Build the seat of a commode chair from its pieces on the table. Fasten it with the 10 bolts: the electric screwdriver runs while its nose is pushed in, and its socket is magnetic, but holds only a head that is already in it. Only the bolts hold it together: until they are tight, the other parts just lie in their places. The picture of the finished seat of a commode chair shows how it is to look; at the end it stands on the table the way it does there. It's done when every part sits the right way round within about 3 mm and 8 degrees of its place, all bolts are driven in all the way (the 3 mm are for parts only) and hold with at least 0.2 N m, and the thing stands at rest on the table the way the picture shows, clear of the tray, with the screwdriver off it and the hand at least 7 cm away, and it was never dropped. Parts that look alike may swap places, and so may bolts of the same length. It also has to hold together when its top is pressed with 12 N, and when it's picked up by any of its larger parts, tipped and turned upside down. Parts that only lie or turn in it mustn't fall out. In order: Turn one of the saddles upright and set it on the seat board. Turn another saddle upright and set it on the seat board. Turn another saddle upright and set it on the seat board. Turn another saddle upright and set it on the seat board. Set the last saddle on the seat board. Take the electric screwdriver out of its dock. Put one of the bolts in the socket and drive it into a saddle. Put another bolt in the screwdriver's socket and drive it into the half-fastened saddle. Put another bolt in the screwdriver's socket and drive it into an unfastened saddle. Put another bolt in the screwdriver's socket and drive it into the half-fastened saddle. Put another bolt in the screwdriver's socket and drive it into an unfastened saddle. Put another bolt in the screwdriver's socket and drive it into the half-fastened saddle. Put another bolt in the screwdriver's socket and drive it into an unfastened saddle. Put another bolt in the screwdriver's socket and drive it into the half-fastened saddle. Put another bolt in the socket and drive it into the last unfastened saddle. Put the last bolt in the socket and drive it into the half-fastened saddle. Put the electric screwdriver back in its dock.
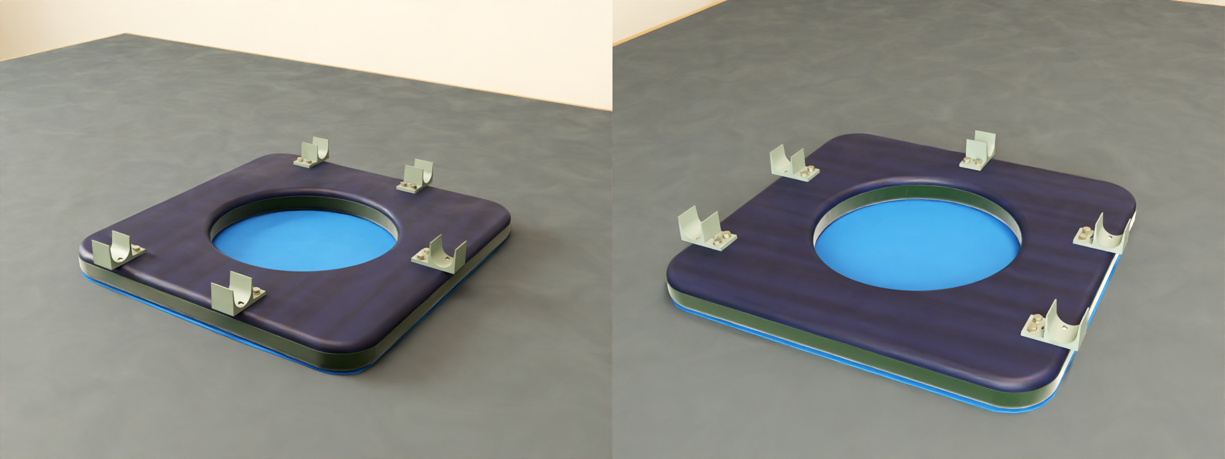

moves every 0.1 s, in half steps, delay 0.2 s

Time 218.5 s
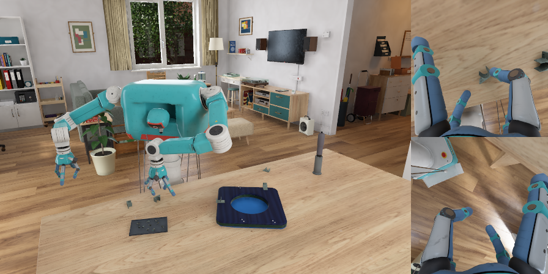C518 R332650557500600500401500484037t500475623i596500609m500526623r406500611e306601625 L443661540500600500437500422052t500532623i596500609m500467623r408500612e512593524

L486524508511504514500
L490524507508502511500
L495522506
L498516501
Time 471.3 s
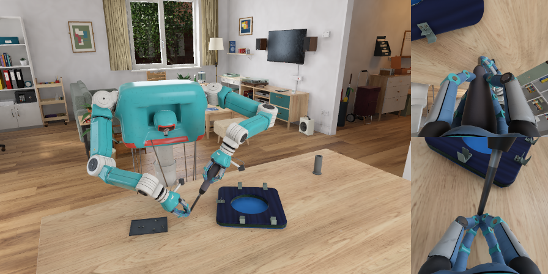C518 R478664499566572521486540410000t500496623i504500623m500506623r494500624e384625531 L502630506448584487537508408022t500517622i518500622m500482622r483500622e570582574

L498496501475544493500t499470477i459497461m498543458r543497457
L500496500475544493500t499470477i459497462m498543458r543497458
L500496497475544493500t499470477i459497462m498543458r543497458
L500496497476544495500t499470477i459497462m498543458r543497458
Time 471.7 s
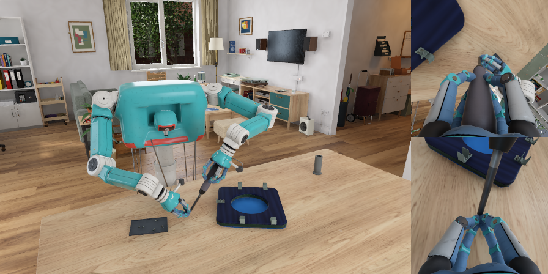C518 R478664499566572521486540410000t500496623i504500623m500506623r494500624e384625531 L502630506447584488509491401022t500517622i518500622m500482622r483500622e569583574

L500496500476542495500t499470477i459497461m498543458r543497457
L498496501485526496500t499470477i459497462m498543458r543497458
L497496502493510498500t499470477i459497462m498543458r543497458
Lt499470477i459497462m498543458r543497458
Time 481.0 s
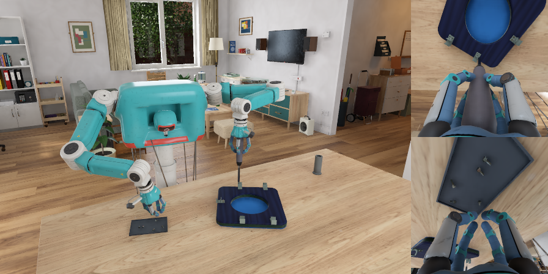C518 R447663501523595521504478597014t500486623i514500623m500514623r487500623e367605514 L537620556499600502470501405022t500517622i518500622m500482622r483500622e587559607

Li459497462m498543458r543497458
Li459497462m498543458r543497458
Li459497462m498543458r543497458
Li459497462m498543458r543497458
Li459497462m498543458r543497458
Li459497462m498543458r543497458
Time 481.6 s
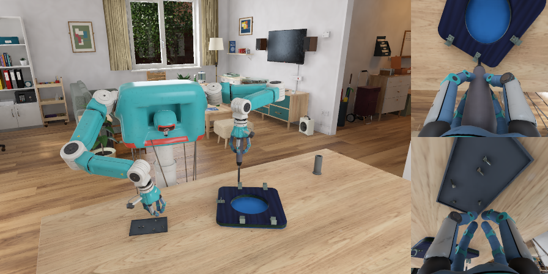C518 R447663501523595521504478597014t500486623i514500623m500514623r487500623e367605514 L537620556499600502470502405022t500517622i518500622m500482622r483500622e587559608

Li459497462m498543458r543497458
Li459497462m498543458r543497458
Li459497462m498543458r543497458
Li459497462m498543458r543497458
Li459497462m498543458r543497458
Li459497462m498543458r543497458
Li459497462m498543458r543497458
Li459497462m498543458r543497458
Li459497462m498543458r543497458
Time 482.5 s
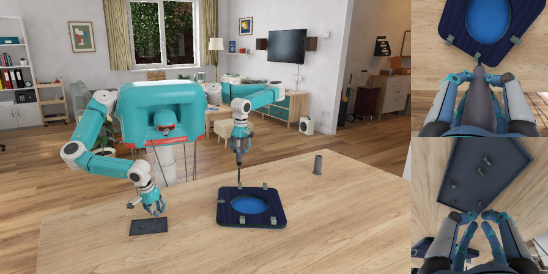C518 R447663501523595521504478597014t500486623i514500623m500514623r487500623e367605514 L537620556499600502470501405022t500517622i518500622m500482622r483500622e587559608

Li459497462m498543458r543497458
Li459497462m498543458r543497458
Li459497462m498543458r543497458
Li459497462m498543458r543497458
Li459497462m498543458r543497458
Li459497462m498543458r543497458
Li459497462m498543458r543497458
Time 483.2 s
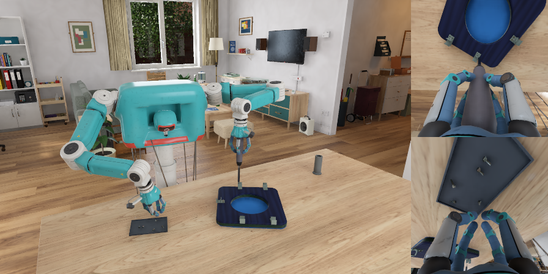C518 R447663501523595521504478597014t500486623i514500623m500514623r487500623e367605514 L537620556499600502470501405022t500517622i518500622m500482622r483500622e587559608

Li459497462m498543458r543497458
Li459497462m498543458r543497458
Li459497462m498543458r543497458
Li459497462m498543458r543497458
Li459497462m498543458r543497458
Li459497462m498543458r543497458
R500504503 L498498501i459497462m498543458r543497458
R500514503 L499502498i459497462m498543458r543497458
R498522501 L500506497i459497462m498543458r543497458
R500524500 L500508497i459497462m498543458r543497458
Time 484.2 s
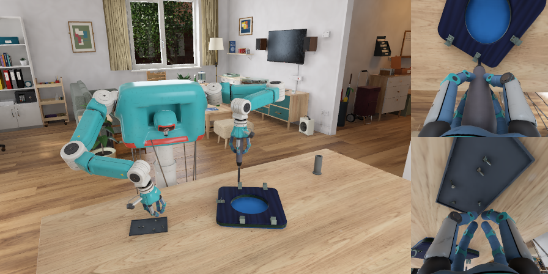C518 R447665501523595521504478597014t500486623i514500623m500514623r487500623e367605514 L537620556499600502470501405022t500517622i518500622m500482622r483500622e587559607

R501520502499498498500 L502508499i459497462m498543458r543497458
R501514502 L500506500i459497462m498543458r543497458
R498506501 L498504501i459497462m498543458r543497458
R498500501 L498502501i459497462m498543458r543497458
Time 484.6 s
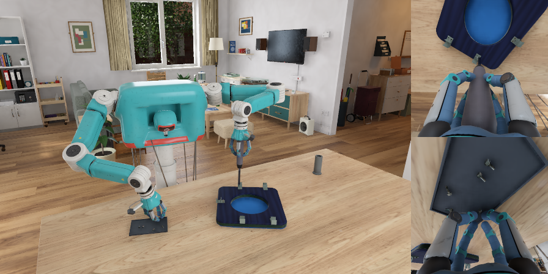C518 R447670501523595521503478598014t500486623i514500623m500514623r487500623e368607515 L538623555499600502470502405022t500517622i518500622m500482622r483500622e587561607

L501502502i459497462m498543458r543497458
L501502502i459497462m498543458r543497458
L500500500i459497462m498543458r543497458
L500496500i459497462m498543458r543497458
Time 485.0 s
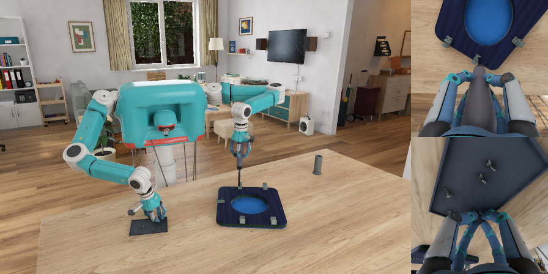C518 R447671501523595521503478598013t500487623i514500623m500514623r487500623e368608516 L538625555499600502470501405022t500517622i518500622m500482622r483500622e587562607

L498496501i459497462m498543458r543497458
L498496504i459497462m498543458r543497458
L495496504i459497462m498543458r542497458
Li459497462m498543458r543497458
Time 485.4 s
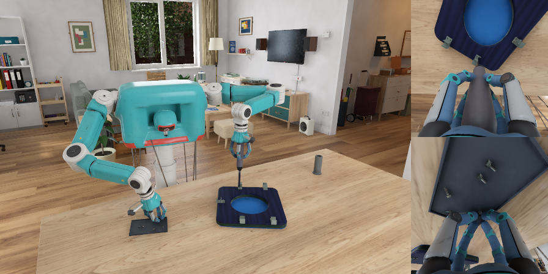C518 R447671501523595521503478598013t500487623i514500623m500514623r487500623e368608516 L538626554499600502470501405022t500517622i518500622m500482622r483500622e587562606

Li459497462m498543458r542497458
L502494503i459497462m498543458r542497458
Li459497462m498543458r542497458
L501496502i459497462m498543458r543497458
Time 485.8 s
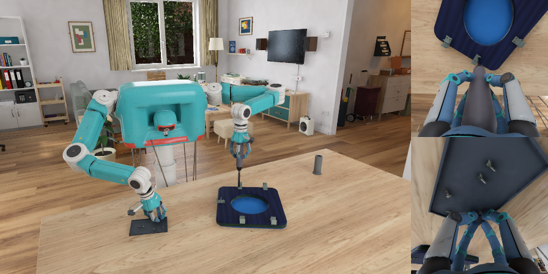C518 R447671501523595521503478598013t500487623i514500623m500514623r487500623e368608516 L537626555499600502470502405022t500517622i518500622m500482622r483500622e587563606

Rt500499501 Li459497462m498543458r543497458
L497496500i459497462m498543458r543497458
Li459497462m498543458r542497458
Rt500498501 Li459497462m498543458r542497458
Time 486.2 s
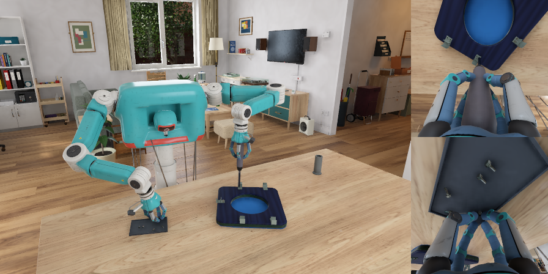C518 R447671501523595521503478598013t500487623i514500623m500514623r487500623e368608516 L538626555499600502470501405022t500517622i518500622m500482622r483500622e587563606

L500496500i459497462m498543458r542497458
Li459497462m498543458r543497458
L500496503i459497462m498543458r543497458
Li459497462m498543458r542497458
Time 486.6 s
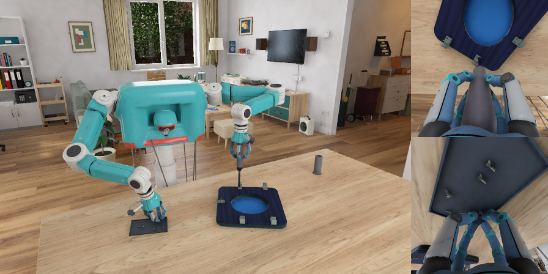C518 R447671501523595521503478598013t500487623i514500623m500514623r487500623e368608516 L538626555499600502470502405022t500517622i518500622m500482622r483500622e587563606

Li459497462m498543458r542497458
Li459497462m498543458r542497458
Li459497462m498543458r542497458
Rt500497501 Li459497462m498543458r542497458
Rt500500501i498500500m500498500r502500500 Li459497462m498543458r542497458
Rt500505500i495500500m500494500r505500500 Li459497462m498543458r542497458
Li459497462m498543458r542497458
Rt500506500i494500500m500494500r505500500 Li459497462m498543458r542497458
Rt500505500i494500500m500494500r506500500 Li459497462m498543458r542497458
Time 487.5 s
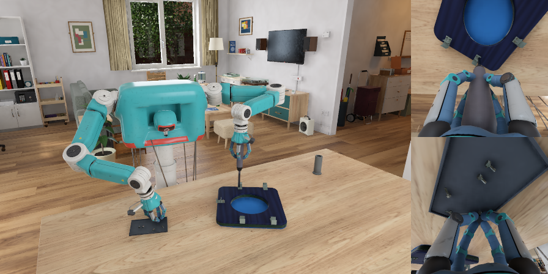C518 R447671501523595521503478598006t500490623i511500623m500510624r490500623e368608516 L538626555499600502470501405022t500517622i518500622m500482622r483500622e587563606

Rt500505500i494500500m500494500r506500500 Li459497462m498543458r542497458
Rt500503499i497500499m500496498r504500499 Li459497462m498543458r542497458
Rt500507496i491500495m500490494r509500495 Li459497462m498543458r542497458
Rt500511494i486500492m500485491r514500492 Li459497462m498543458r542497458
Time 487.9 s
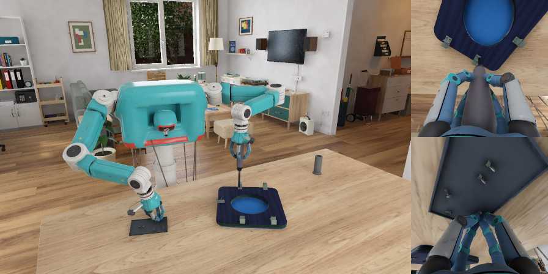C518 R447671501523595521503478598001t500493625i508500625m500507625r492500625e368608516 L538626555499600502470501405022t500517622i518500622m500482622r483500622e587563607

R496496498t500510495 Li459497462m498543458r542497458
R490496493 Li459497461m498543457r542497458
R487498490496500505500 Li459497461m498543457r542497458
R491498494491500512500 Li459497461m498543458r542497458
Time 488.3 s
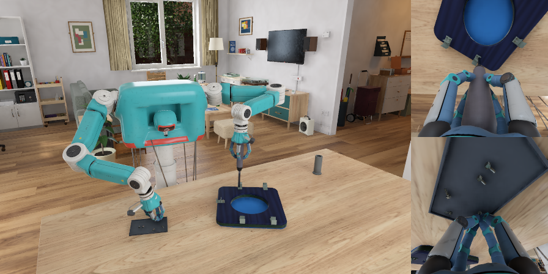C518 R447671500523595521503478598000t500495624i506500624m500506624r493500624e368608516 L538626555499600502470501405022t500517622i518500622m500482622r483500622e587563606

R496498498488500514500 Li459497461m498543458r542497458
R497498500487500512500 Li459497461m498543458r542497458
R498498501487500512500 Li459497462m498543458r542497458
R500498503488500514500 Li459497462m498543458r542497458
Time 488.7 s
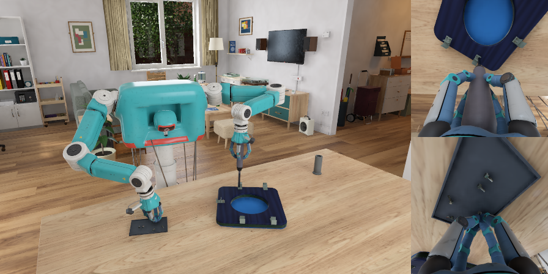C518 R445671499514598513504486599000t500495624i506500624m500506624r493500624e369606514 L538626555499600502470501405022t500517622i518500622m500482622r483500622e587563606

R501498502488500514500 Li459497461m499543457r542497458
R501500502490500513500 Li459497461m499543457r542497458
R501500502490500510500 Li459497461m499543458r542497458
R500500503492500509500 Li459497461m498543458r542497458
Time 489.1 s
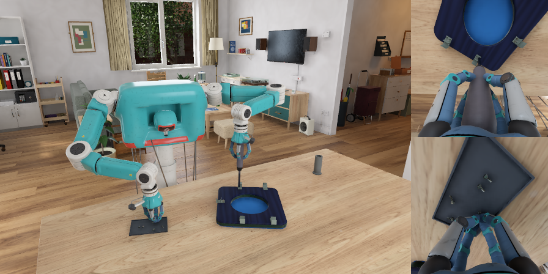C518 R445671499505600505505495600000t500495624i506500624m500506624r493500624e372605513 L538626555499600502470501405022t500517622i518500622m500482622r483500622e587563606

Rt500506496i490500494m500488494r511500494 Li459497462m499543458r542497458
Rt500501498i496500497m500495497r505500497 Li459497461m499543457r542497458
Rt500496499i502500499m500502498r499500498 Li459497461m499543457r542497458
R498500501t500496500i503500500m500503499r498500499 Li459497461m499543458r542497458
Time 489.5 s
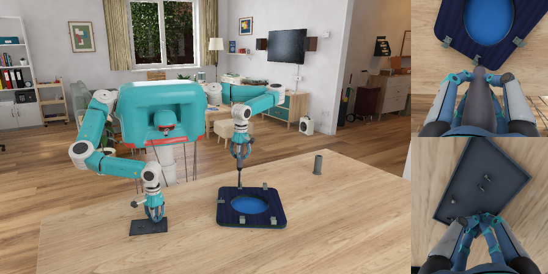C518 R445671499500600500505500600000t500495623i506500624m500506624r493500624e375604513 L538626555499600502470501405022t500517622i518500622m500482622r483500622e587563606

Li459497461m499543458r542497458
Ri502500500 Li459497461m499543458r542497458
Li459497461m499543457r542497458
Rt500499500r499500500 Li459497461m499543457r542497458
Li459497461m499543458r542497458
Rm500501500 Li459497461m499543458r542497458
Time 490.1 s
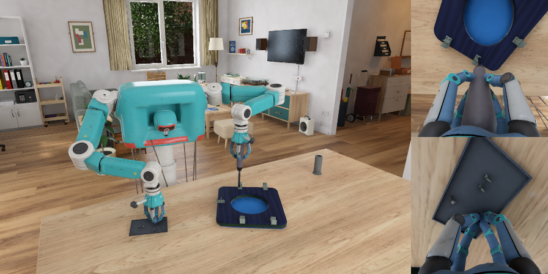C518 R445672499500600500505500600005t500491623i509500623m500509623r490500623e375605513 L538626555499600502470501405022t500517622i518500622m500482622r483500622e587563606

Rt500499500 Li459497461m499543458r542497458
Li459497461m499543457r542497458
Li459497461m499543457r542497458
Li459497461m499543458r542497458
Rt500504500i496500500m500496500r504500500 Li459497461m499543458r542497458
Li459497461m499543458r542497458
Rt500505500i495500500m500495500r505500500 Li459497461m499543457r542497458
Rt500505500i495500500m500494500r506500500 Li459497461m499543457r542497458
Rt500510495i486500492m500486492r514500492 Li459497461m499543458r542497458
Rt500519487i474500481m500474481r526500481 Li459497461m499543458r542497458
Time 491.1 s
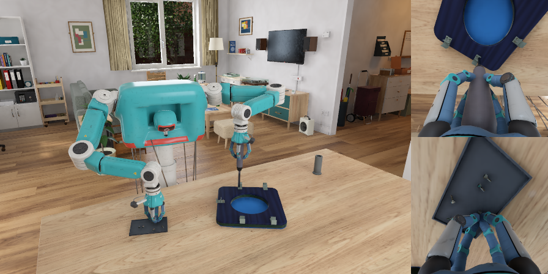C518 R445671499500600500505500600002t500492624i508500624m500508624r492500624e375604513 L538626555499600502470501405022t500517622i518500622m500482622r483500622e587563606

Rt500525482i466500472m500466472r534500472 Li459497461m499543458r542497458
Rm500467473r533500473 Li459497461m499543457r542497458
Rt500521484m500468473r532500473 Li459497461m499543457r542497458
R497494500i470500475 Li459497461m499543457r542497458
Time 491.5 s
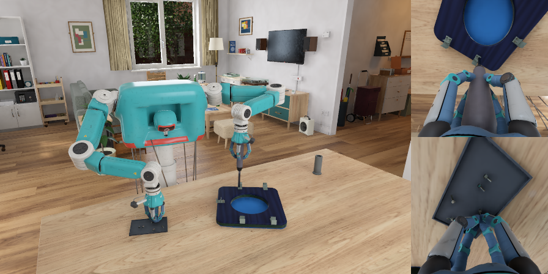C518 R445671499501600500505500600000t500496623i504500623m500506624r494500624e375605513 L538626555499600502470501405022t500517622i518500622m500482622r483500622e587563606

R497484500t500521484 L498496501i459497461m499543458r542497458
R500472500498500501500 L498498501i459497461m499543458r542497458
R501466502 L500500503i459497461m499543458r542497458
R501466502 L500500503i459497461m499543457r542497458
R498470501 L498498501i458497461m499543457r542497458
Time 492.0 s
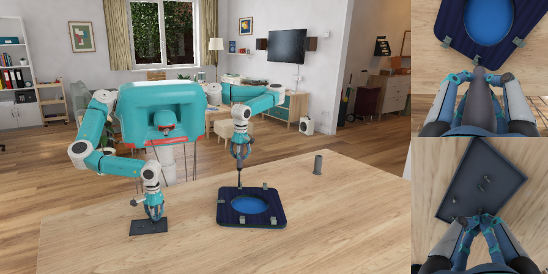C518 R445669499500600500505500600000t500496623i504500623m500506624r494500624e375603512 L537627555499600502470502405022t500517622i518500622m500482622r483500622e587563606

R498478501 L498500501i459497461m499543457r542497458
Li459497461m499543458r542497458
Li459497461m499543458r542497458
Li459497461m499543458r542497458
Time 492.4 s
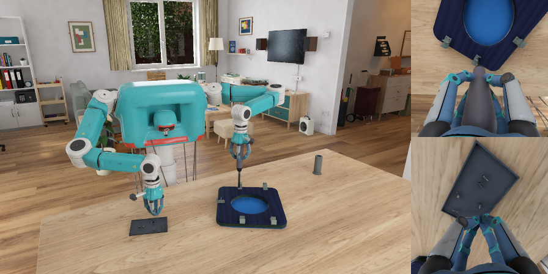C518 R445663499500600500505500600000t500496623i504500623m500506624r494500624e374601511 L537627555499600502470501405022t500517622i518500622m500482622r483500622e587563606

Li459497461m499543457r542497458
Li459497461m499543458r542497458
Li459497461m499543458r542497458
Li459497461m499543458r542497458
Li459497461m499543457r542497458
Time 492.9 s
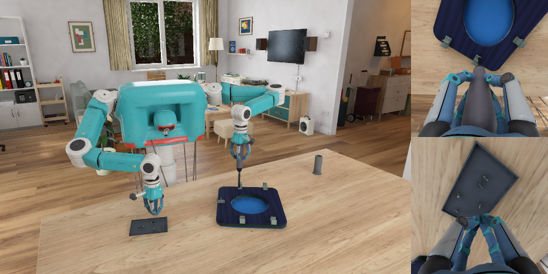C518 R445663499500600500505500600000t500496623i504500623m500506624r494500624e374601511 L537627555499600502470502405022t500517622i518500622m500482622r483500622e587563606

Li459497461m499543457r542497458
Li459497461m499543458r542497458
Li459497461m499543458r542497458
Li459497461m499543458r542497458
Li459497461m499543457r542497458
Li459497461m499543457r542497458
Li459497461m499543458r542497458
Li459497461m499543458r542497458
Li459497461m499543458r542497458
Li459497461m499543457r542497458
Li459497461m499543457r542497458
Li459497461m499543458r542497458
Li459497461m499543458r542497458
R500498500500504500500t500520485i472500476m500469475r531500475 L501500502i459497461m499543458r542497458
R497502500500510500500t500510492i483500487m500480486r520500486 L501502502i459497461m499543457r542497458
R496504498500512500500t500497498i500500497m500498496r502500496 L500504500i459497461m499543457r542497458
Rt500490500i509500500m500507499r493500499 L501506502i459497461m499543458r542497458
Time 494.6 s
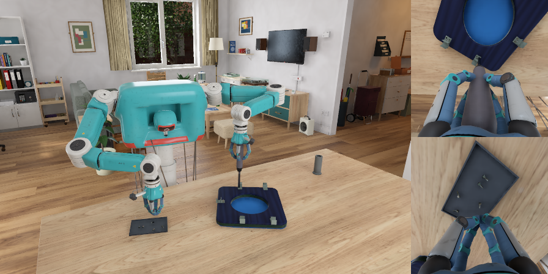C518 R445663499500600500506500600000t500496623i504500623m500506624r494500624e374601511 L538627555499600502470502405022t500517622i518500622m500482622r483500622e587563606

Rt500492501 L501506504i459497461m499543458r542497458
Ri507500501 L501506504i459497461m499543458r542497458
Rm500503501 L500506503i459497461m499543457r542497458
Li459497461m499543457r542497458
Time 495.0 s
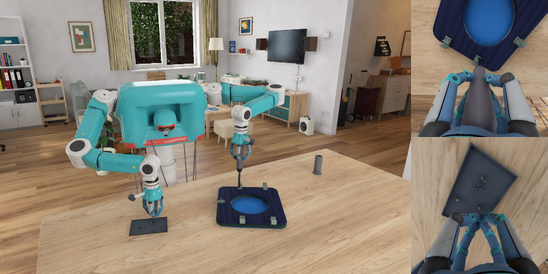C518 R444664498500600500512500599010t500488623i511500622m500511622r489500622e374602511 L538628555499600502470501405022t500517622i518500622m500482622r483500622e587564607

L498504501i459497461m499543458r542497458
L497504500i459497461m499543458r542497458
Li459497461m499543458r542497458
L501504502i459497461m499543458r542497458
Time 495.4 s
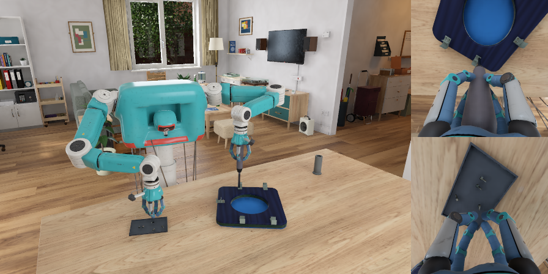C518 R444664498500600500512500599013t500487623i514500623m500513623r487500623e374602511 L537628555499600502470501405022t500517622i518500622m500482622r483500622e587564606

Li459497461m499543458r542497458
Li459497461m499543458r542497458
L500506503i459497461m499543458r542497458
Li459497461m499543458r542497458
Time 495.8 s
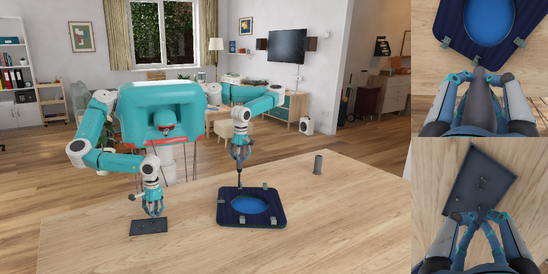C518 R444664498500600500512500599013t500487623i514500623m500513623r487500623e374602511 L537628555499600502470502405022t500517622i518500622m500482622r483500622e587564606

Li459497461m499543458r542497458
Li459497461m499543458r542497458
Li459497461m499543458r542497458
Li459497461m499543458r542497458
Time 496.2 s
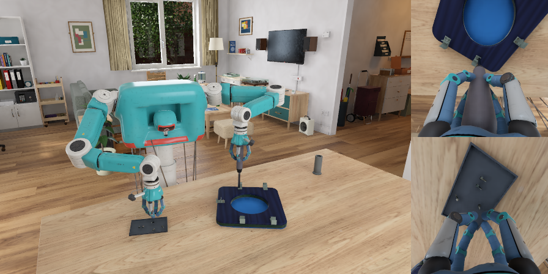C518 R444664498500600500512500599013t500487623i514500623m500513623r487500623e374602511 L537629555499600502470502405022t500517622i518500622m500482622r483500622e587564606

Li459497461m499543458r542497458
L501506502i459497461m499543458r542497458
Li459497461m499543458r542497458
Li459497461m499543458r542497458
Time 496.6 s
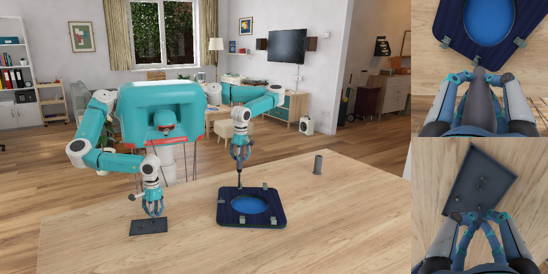C518 R444664498500600500512500599013t500487623i514500623m500513623r487500623e374602511 L537629555499600502470502405022t500517622i518500622m500482622r483500622e587564606

Li459497461m499543458r542497458
L500506503i459497461m499543458r542497458
Li459497461m499543458r542497458
Li459497461m499543458r542497458
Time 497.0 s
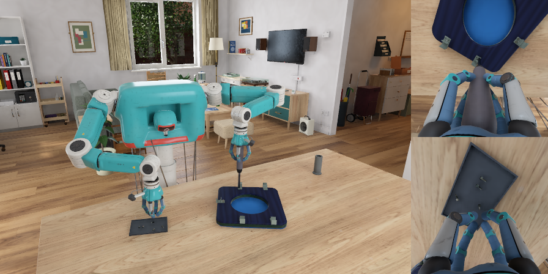C518 R444664498500600500512500599013t500487623i514500623m500513623r487500623e374602511 L538629555499600502470502405022t500517622i518500622m500482622r483500622e587564606

Li459497461m499543458r542497458
Li459497461m499543458r542497458
Li459497461m499543458r542497458
L500506503i459497462m499543458r542497459
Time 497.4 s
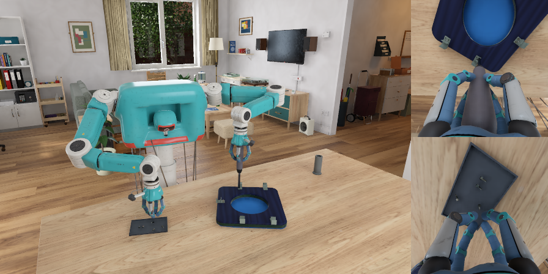C518 R444664498500600500512500599013t500487623i514500623m500513623r487500623e374602511 L537629555499600502470502405022t500517622i518500622m500482622r483500622e587564606

Li459497461m499543458r542497458
L498506501500502500500i459497461m499543458r542497458
Li458497461m499543458r542497458
Li458497462m499543459r542497459
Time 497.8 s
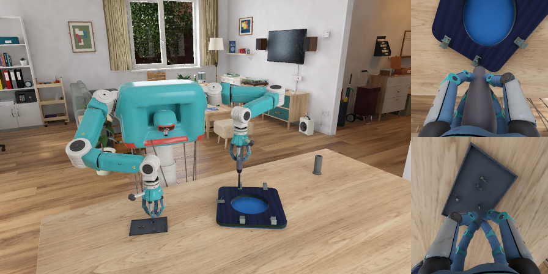C518 R444664498500600500512500599013t500487623i514500623m500513623r487500623e374602511 L537629555499600502471501404022t500517622i518500622m500482622r483500622e587564606

L501506502i459497462m499543459r542497459
Li459497461m499543458r542497458
Li459497461m499543458r542497458
Li459497461m499543458r542497458
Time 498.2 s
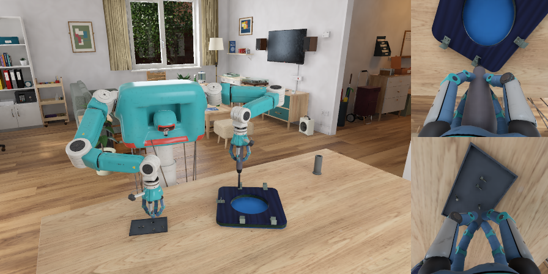C518 R444664498500600500512500599013t500487623i514500623m500513623r487500623e374602511 L537629555500600502470502405022t500517622i518500622m500482622r483500622e587565606

Li459497462m499543459r542497459
Li459497462m499543459r542497459
Li459497461m499543458r542497458
Li459497461m499543458r542497458
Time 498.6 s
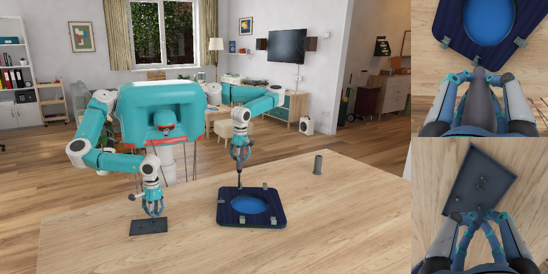C518 R444664498500600500512500599013t500487623i514500623m500513623r487500623e374602511 L537629555500600502470502405022t500517622i518500622m500482622r483500622e587565606

Li459497461m499543458r542497458
Li459497462m499543459r542497459
Li459497462m499543459r542497459
Li459497461m499543458r542497458
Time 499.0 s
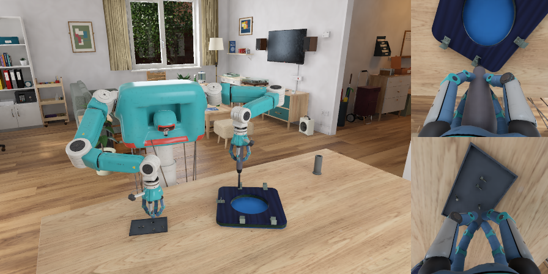C518 R444664498500600500512500599013t500487623i514500623m500513623r487500623e374602511 L537629555500600502470502405022t500517622i518500622m500482622r483500622e587565606

Li459497461m499543458r542497458
Li459497461m499543458r542497458
Li459497462m499543459r542497459
Li459497462m499543459r542497459
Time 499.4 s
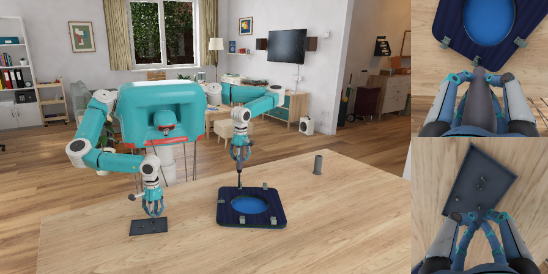C518 R444664498500600500512500599013t500487623i514500623m500513623r487500623e374602511 L537629555500600502470502405022t500517622i518500622m500482622r483500622e587565606

Li459497461m499543458r542497458
Li459497461m499543458r542497458
Li459497461m499543458r542497458
Li459497462m499543459r542497459
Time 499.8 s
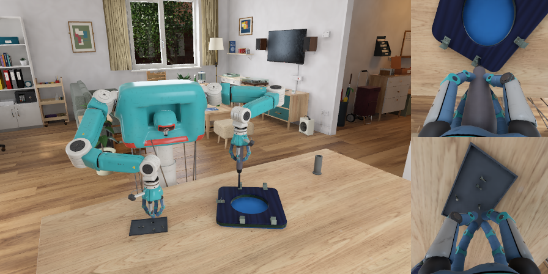C518 R444664498500600500512500599013t500487623i514500623m500513623r487500623e374602511 L537629555500600502470502405022t500517622i518500622m500482622r483500622e587565606

Li459497462m499543459r542497459
Li459497461m499543458r542497458
Li459497461m499543458r542497458
Li459497461m499543458r542497458
